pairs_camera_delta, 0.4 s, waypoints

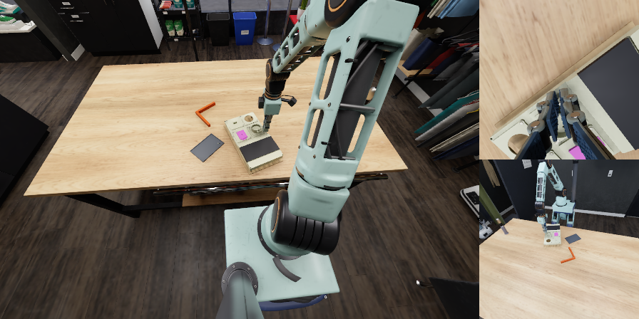R 127 -156 770, 0 50 87, 2 86 -50, 5. Base. Camera 1427, 0 -50 -87

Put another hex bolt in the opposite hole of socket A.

position x=-1 y=+3 z=+1 rotation rx=+0.0 ry=+0.0 rz=-0.2 grip=-5 | base forward=+0 left=+0 turn_left=+0.0
